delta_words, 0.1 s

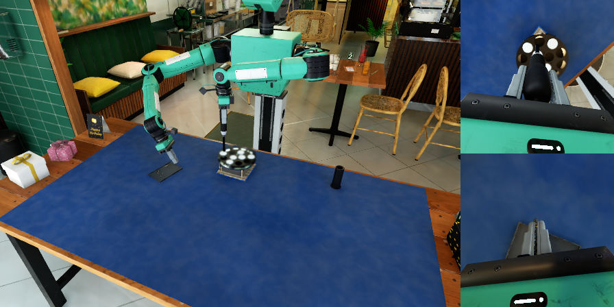R -279 840 1219, 44 88 -18, -17 -12 -98, 2. L -32 607 1215, 0 100 0, -6 0 100, 35. Base. Camera 915, 0 55 84, 100 0 0

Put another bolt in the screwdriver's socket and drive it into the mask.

R right 21 up 10 near 9 tipnear 3 cw 2 tipright 9 close 1 L left 26 up 7 near 15 ccw 5 close 35
